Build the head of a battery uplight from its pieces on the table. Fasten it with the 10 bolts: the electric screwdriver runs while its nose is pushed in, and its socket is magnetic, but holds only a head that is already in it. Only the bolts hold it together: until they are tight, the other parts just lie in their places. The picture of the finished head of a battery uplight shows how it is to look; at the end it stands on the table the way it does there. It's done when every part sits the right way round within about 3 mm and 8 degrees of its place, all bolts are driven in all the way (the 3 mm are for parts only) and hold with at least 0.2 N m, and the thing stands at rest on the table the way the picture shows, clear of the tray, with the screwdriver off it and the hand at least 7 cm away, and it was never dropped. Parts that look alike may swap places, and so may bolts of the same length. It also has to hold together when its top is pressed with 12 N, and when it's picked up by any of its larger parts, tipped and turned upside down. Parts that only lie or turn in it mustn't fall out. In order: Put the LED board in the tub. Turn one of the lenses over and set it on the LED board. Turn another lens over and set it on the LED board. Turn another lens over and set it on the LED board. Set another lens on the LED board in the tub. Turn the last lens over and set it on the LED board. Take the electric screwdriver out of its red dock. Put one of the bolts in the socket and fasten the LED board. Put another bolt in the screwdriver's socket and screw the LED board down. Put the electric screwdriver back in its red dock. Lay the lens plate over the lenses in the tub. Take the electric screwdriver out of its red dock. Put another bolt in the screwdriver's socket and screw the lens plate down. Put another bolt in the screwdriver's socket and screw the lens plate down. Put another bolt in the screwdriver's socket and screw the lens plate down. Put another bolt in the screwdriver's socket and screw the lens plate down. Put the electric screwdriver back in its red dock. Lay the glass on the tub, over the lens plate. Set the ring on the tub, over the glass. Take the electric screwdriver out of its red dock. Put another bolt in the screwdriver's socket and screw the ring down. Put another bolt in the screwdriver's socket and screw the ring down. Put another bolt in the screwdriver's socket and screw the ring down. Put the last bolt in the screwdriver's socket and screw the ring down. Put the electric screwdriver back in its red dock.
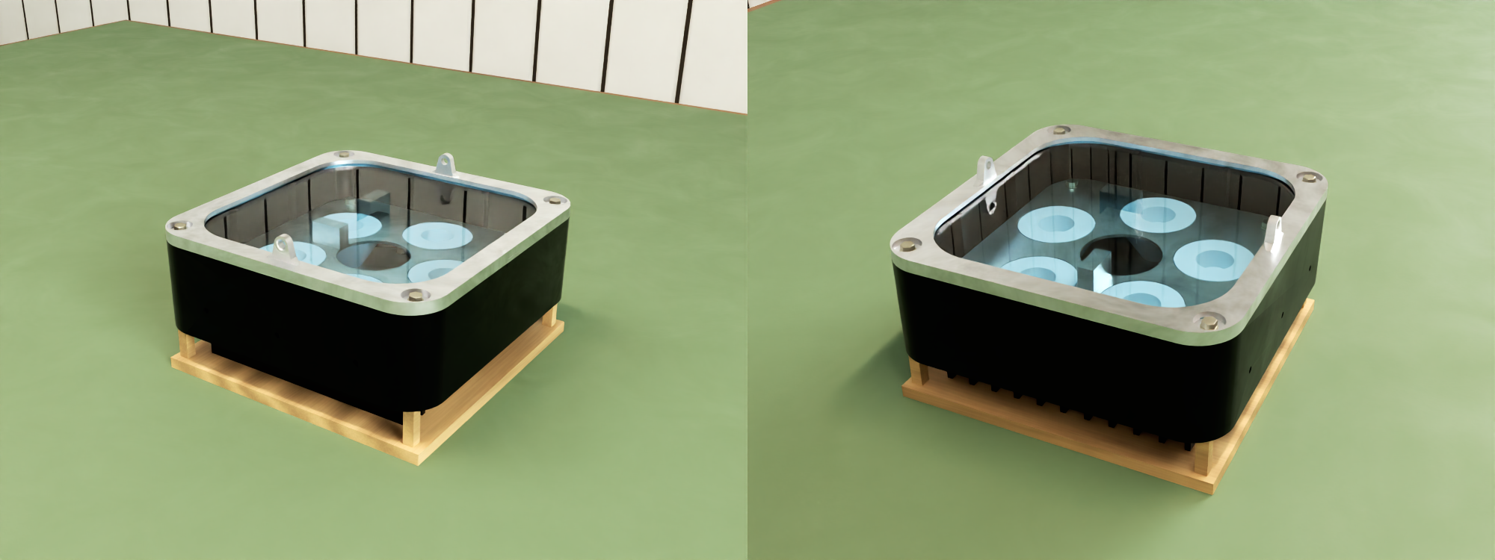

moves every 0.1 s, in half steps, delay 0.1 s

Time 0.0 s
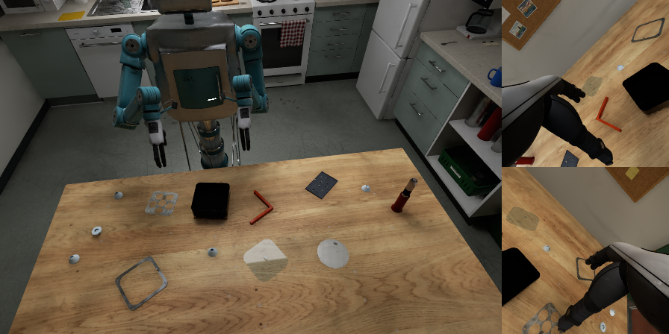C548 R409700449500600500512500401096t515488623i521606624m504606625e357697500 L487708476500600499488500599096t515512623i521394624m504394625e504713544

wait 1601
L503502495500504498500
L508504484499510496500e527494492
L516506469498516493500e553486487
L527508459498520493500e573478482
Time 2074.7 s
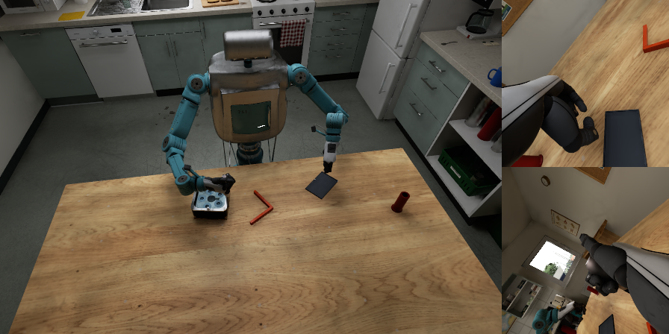C548 R483712433581472551555507417000t566596579i521531568m505532559e406735495 L580750468500600499511501599005t518468607i518439608m506457574e608739550

B520542528
B522547532
B524552535
B526556537
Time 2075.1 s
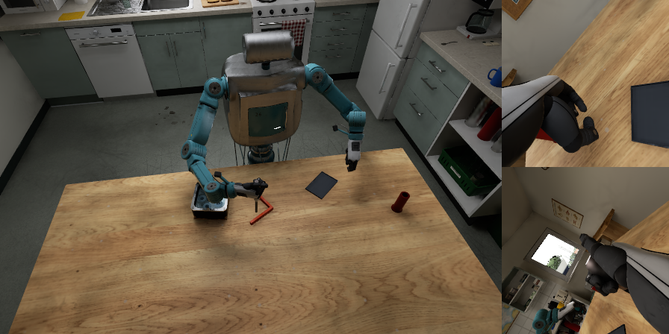C548 R515712427576472558562507422000t566596579i521531568m505532559e432735482 L608751471500600499503501600005t518468607i518439608m506457574e629739554

B528559538
B528560539
B528560540
B527559540
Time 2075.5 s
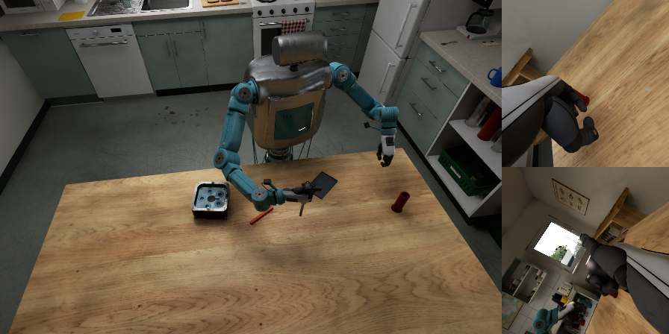C548 R561713423569472567571507430000t566596579i521531568m505532559e472735468 L648751478500600500491500600005t518468607i518439608m506457574e659739563

B526557538
B525554536
B523550533
B521544529
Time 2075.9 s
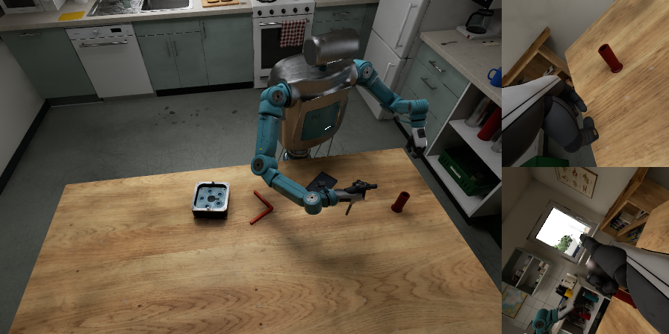C548 R607712425560472575579507439000t566596579i521531568m505532559e513735459 L687751490500600499479501598005t518468607i518439608m506457574e687739576

B518537525
B514530520
B511523515
B507515510
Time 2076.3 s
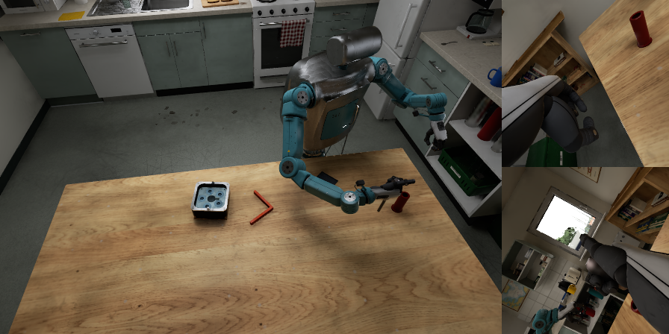C548 R637713430554472579583507445000t566596579i521531568m505532559e541735456 L712751501500600500471500596005t518468607i518439608m506457574e704739586

B503506504
hold
hold
hold
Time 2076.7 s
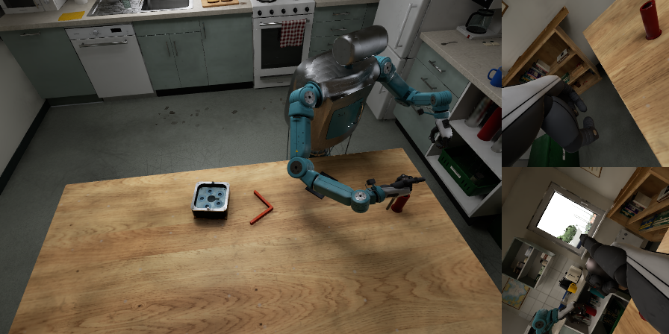C548 R643712431553472580584507447000t566596579i521531568m505532559e547735456 L717751503500600500470500595005t518468607i518439608m506457574e708739589

hold
hold
hold
hold
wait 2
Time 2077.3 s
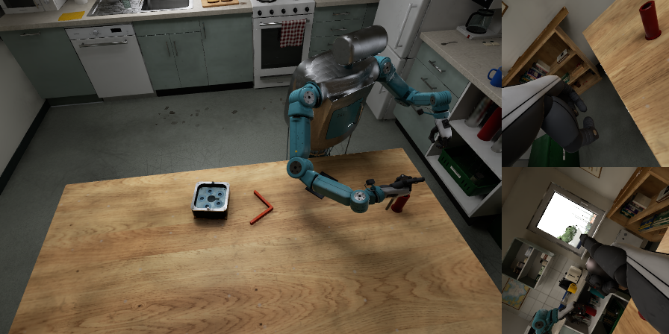C548 R643712431553472580584507447000t566596579i521531568m505532559e547735456 L717751503500600500470500595005t518468607i518439608m506457574e708739589

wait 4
R503492503
R509484506500502500500
R525478517498506500500
R543478527498510500500
R560482540498512500500
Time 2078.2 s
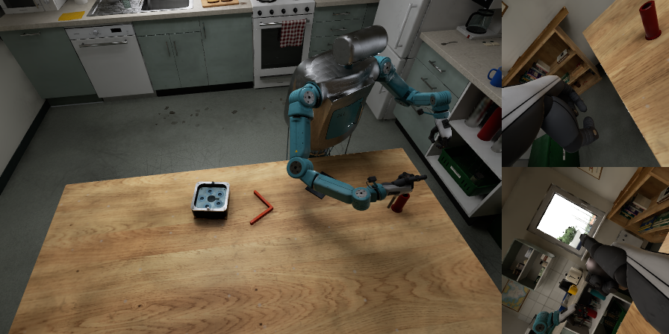C548 R646710433554472579583507445000t566596579i521531568m505532559e547735456 L717751503500600500470500595005t518468607i518439608m506457574e708739589

R570486549498514500500
R571488551498516500500
R566490548498514500500e526504505
R551492536500510500500
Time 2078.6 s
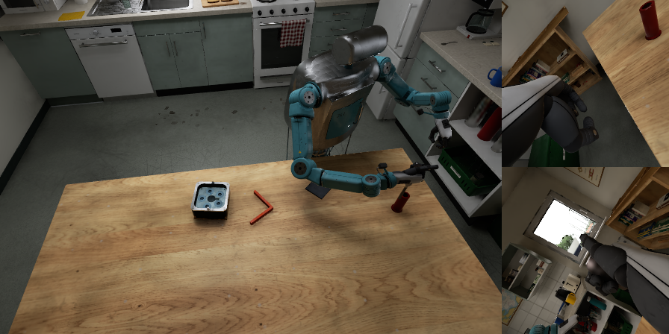C548 R660707442562472574577506437000t566596579i521531568m505532559e552737458 L717751503500600500470500595005t518468607i518439608m506457574e708739589

R536494522500508500500
R518496511
R505498503498502500500
R500498500
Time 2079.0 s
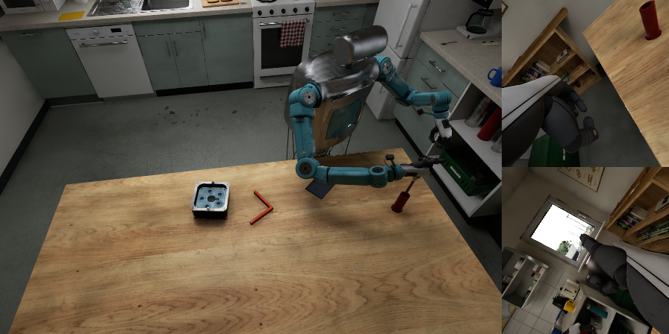C548 R669705447566472570574505433000t566596579i521531568m505532559e556737458 L717751503500600500470500595005t518468607i518439608m506457574e708739589

hold
hold
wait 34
R500500500
R503508503500500502500
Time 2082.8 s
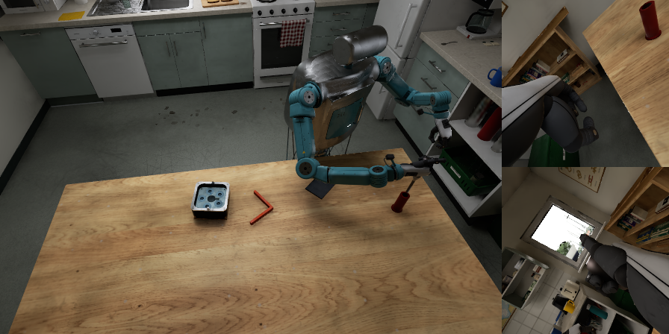C548 R669705447566472570574505432000t566596579i521531568m505532559e556737458 L717751503500600500470500595005t518468607i518439608m506457574e708739589

R505518503499500504500
R507536504
R509550504497500503500
R507560504e509524523
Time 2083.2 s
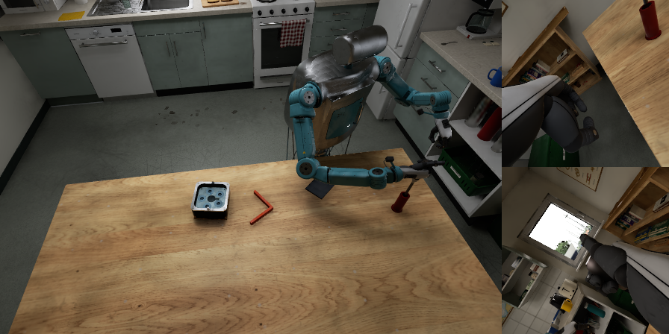C548 R670711448566473570573506432000t566596579i521531568m505532559e557739460 L717751503500600500470500595005t518468607i518439608m506457574e708739589

R506562501
R502562500
R500560500
R500554500
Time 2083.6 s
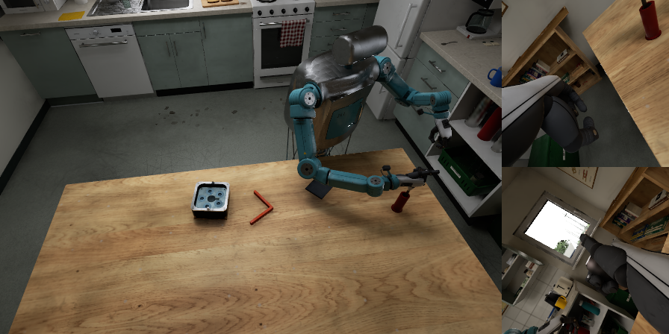C548 R671725448566474570573506432000t566596579i521531568m505532559e559745466 L717751503500600500470500595005t518468607i518439608m506457574e708739589

R500544502
R498532501
R498524501
R500516500
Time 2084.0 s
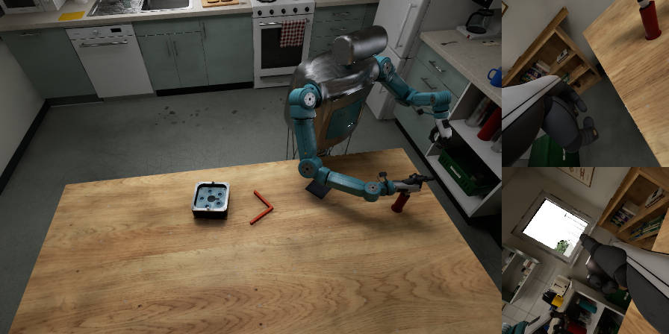C548 R671734448566474570573506432000t566596579i521531568m505532559e561748470 L717751503500600500470500595005t518468607i518439608m506457574e708739589

R500510500
hold
hold
hold
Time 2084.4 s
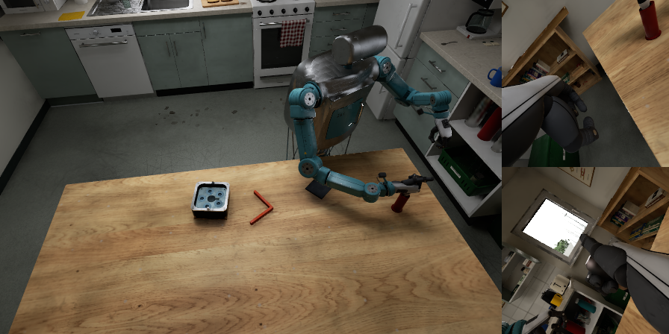C548 R671734449566475570574505432000t566595579i521531568m505532559e562748471 L717751504500600500470501595005t518468607i518439608m506457574e708739589

hold
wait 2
R500512498
R500516498
R500500498500500502500
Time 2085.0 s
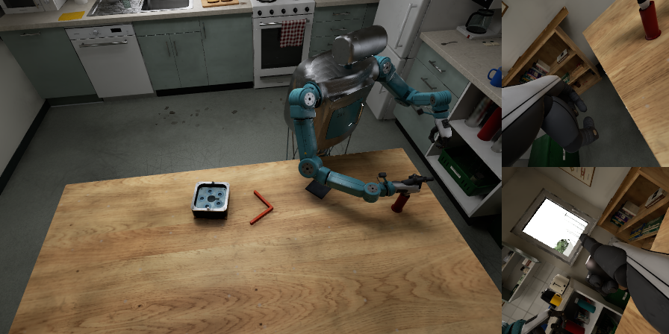C548 R671735449566475570574505432000t566595579i521531568m505532559e562748471 L716751504500600500470501595005t518468607i518439608m506457574e708739589

R500500498502500500500
R499500498
hold
hold
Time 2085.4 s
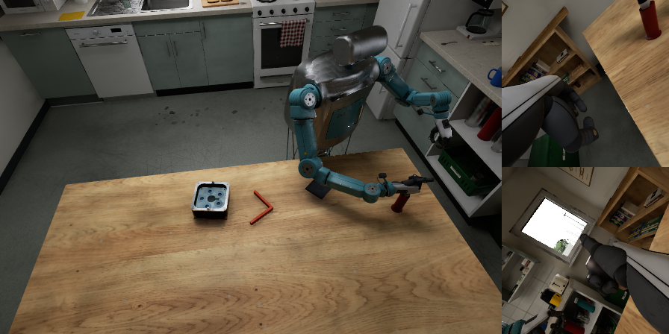C548 R671735448567475570573506432000t566595579i521531568m505532559e562748471 L717751503500600500470500595005t518468607i518439608m506457574e708739589

hold
hold
hold
R500500500500500498500i500500498m500501499
Ri500510517m500507521
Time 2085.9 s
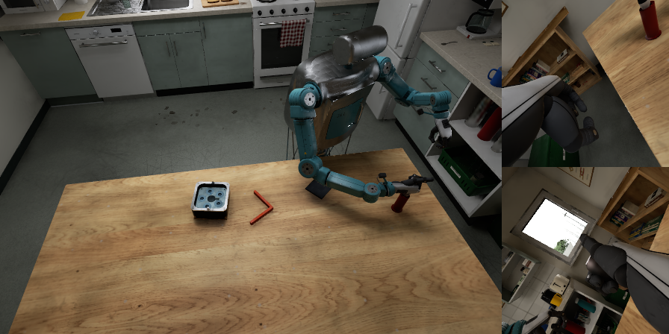C548 R671735448566474570574506432000t566595579i521531568m505531559e562749471 L717751503500600500470500595005t518468607i518439608m506457574e708739589

Ri501532532m500527543
Ri502547531m500547546
Ri502542518m500543529
Ri501521506m500526511
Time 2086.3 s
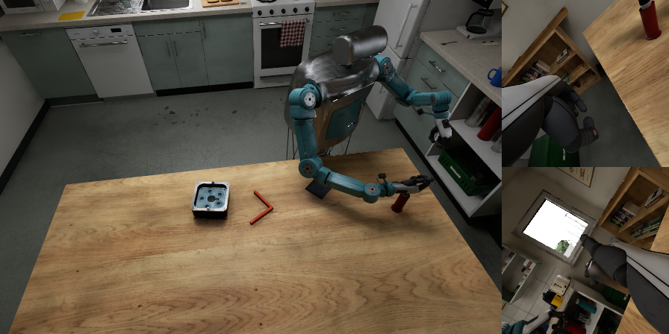C548 R671735448566474570574505432000t565596579i522568602m505564606e562749471 L717751503500600500470500595005t518468607i518439608m506457574e708739589

Ri500507501m500513503
Rt499500501m500506501
hold
hold
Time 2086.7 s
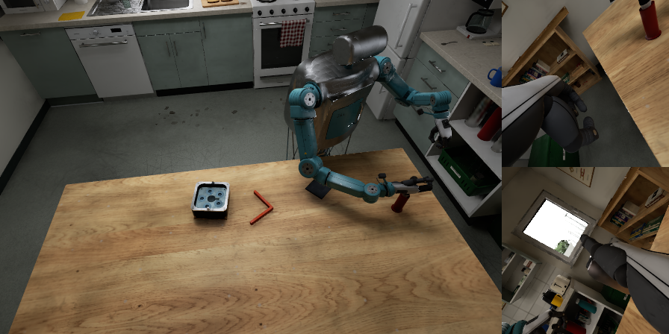C548 R671735448566474570574505432000t564596580i523581605m505584611e562749471 L717751503500600500470500595005t518468607i518439608m506457574e708739589

hold
Ri500499500
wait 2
Rt499500500
hold
R499500496t500500499
R497500487
R497498472
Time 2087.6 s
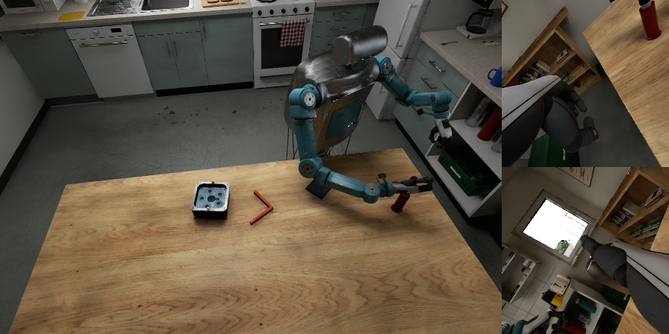C548 R670735448566474570574505432000t563596580i523580605m505584611e562749471 L717751503500600500470500595005t518468607i518439608m506457574e708739589

R494498457
R493500449
R493498447
R493484455
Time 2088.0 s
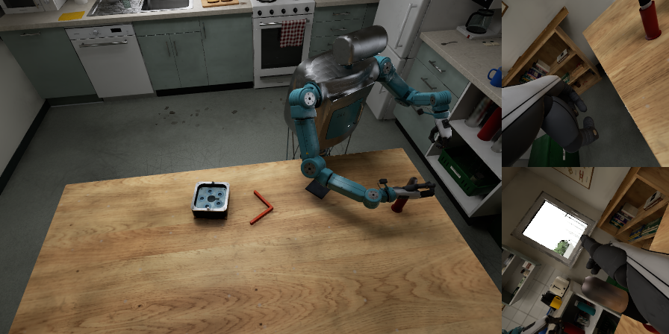C548 R669735440566474570574505433000t564596579i523580605m505584611e565746468 L717751503500600500470500595005t518468607i518439608m506457574e708739589

R494468466
R497448479
R499430489
R499434498
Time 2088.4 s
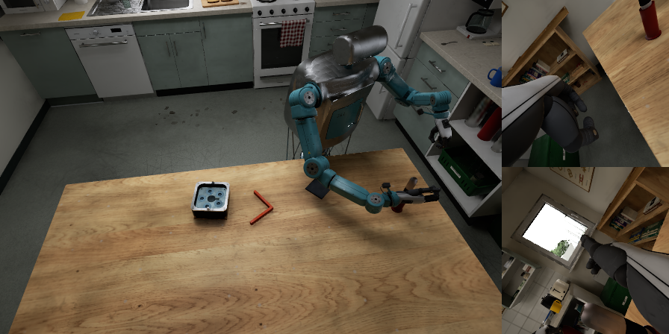C548 R668728432566474570574505433000t564596579i523580605m505584611e566741463 L717751503500600500470500595005t518468607i518439608m506457574e708739589

R498454500
R498476500e488490489
hold
R500498500
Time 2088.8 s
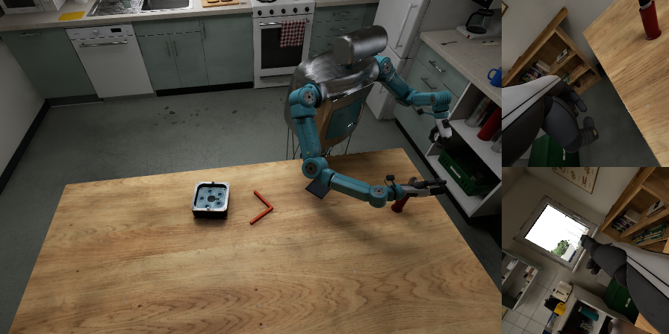C548 R668717431566474570574505432000t564596579i523580605m505584611e563738460 L717751503500600500470500595005t518468607i518439608m506457574e708739589

hold
hold
hold
hold
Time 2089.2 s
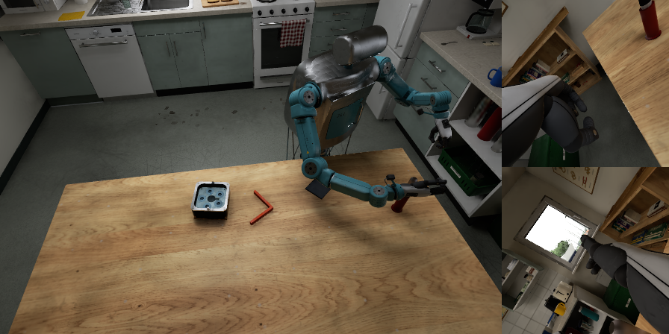C548 R668717431566474570574505432000t564596579i523580605m505584611e563738460 L717751503500600500470500595005t518468607i518439608m506457574e708739589

hold
hold
hold
hold
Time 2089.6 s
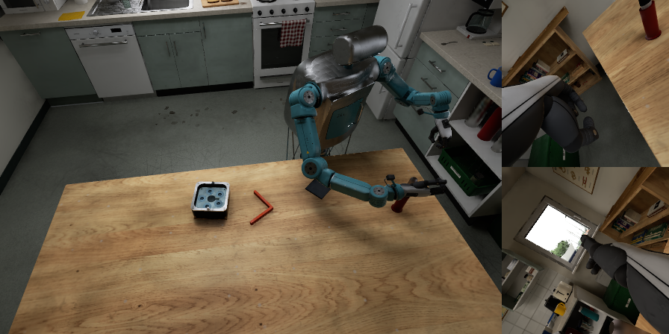C548 R668717431566474570574505432000t564596579i523580605m505584611e563738460 L717751503500600500470500595005t518468607i518439608m506457574e708739589

done
